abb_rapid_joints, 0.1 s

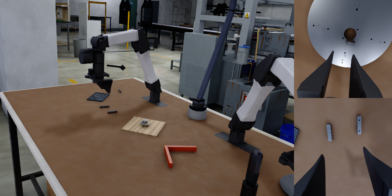R joints 1 24 75 80 90 3, 397 -295 121, 0 -1 -100, 3 100 -1, 75. L joints -64 26 88 70 91 -76, 175 641 57, -4 -5 -100, 21 98 -6, 35. Camera 1032 922 531, -57 -76 -31, -81 58 6
T_ROB_R: MoveAbsJ [0.7,24.2,75.2,80.4,90.5,2.5], vmax, fine, tool0;
T_ROB_R: g_MoveTo 75.0;
T_ROB_L: MoveAbsJ [-64.1,25.7,88.0,70.0,91.0,-76.0], vmax, fine, tool0;
T_ROB_L: g_MoveTo 35.2;

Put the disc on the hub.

T_ROB_L: MoveAbsJ [-64.1,25.8,88.5,69.4,91.0,-76.2], vmax, fine, tool0;
T_ROB_L: g_MoveTo 31.4;
